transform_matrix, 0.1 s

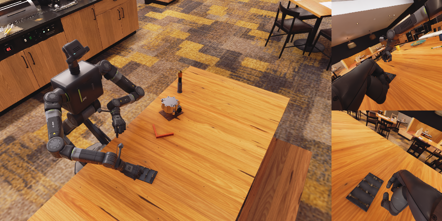R 636 -225 104, -9 27 -96, 96 29 -1, 5, tips 17 33 106, 18 61 108, 6 44 74, -10 40 66, -21 39 60. L 384 -89 156, 31 -46 -84, -79 37 -49, 0, tips 21 -44 80, 17 -48 124, 6 -44 74, -10 -40 66, -22 -39 60. Base. Camera 1263 -829 1383, -41 62 -67, 84 54 -2
right matrix: -0.279 0.956 -0.090 0.636 0.919 0.293 0.266 -0.225 0.281 -0.008 -0.960 0.104; gripper: 0.005; thumb: 0.017 0.033 0.106; index: 0.018 0.061 0.108; middle: 0.006 0.044 0.074; ring: -0.010 0.040 0.066; little: -0.021 0.039 0.060
left matrix: -0.532 -0.789 0.309 0.384 -0.811 0.369 -0.455 -0.089 0.245 -0.492 -0.835 0.156; gripper: 0.000; thumb: 0.021 -0.044 0.080; index: 0.017 -0.048 0.124; middle: 0.006 -0.044 0.074; ring: -0.010 -0.040 0.066; little: -0.022 -0.039 0.060
base: 0.000 0.000 0.000

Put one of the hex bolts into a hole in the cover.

right matrix: -0.271 0.958 -0.091 0.663 0.911 0.286 0.297 -0.200 0.310 -0.002 -0.951 0.071; gripper: 0.004; thumb: 0.017 0.032 0.106
left matrix: -0.532 -0.788 0.309 0.384 -0.810 0.369 -0.455 -0.089 0.245 -0.493 -0.835 0.156; middle: 0.006 -0.043 0.074; ring: -0.010 -0.040 0.067
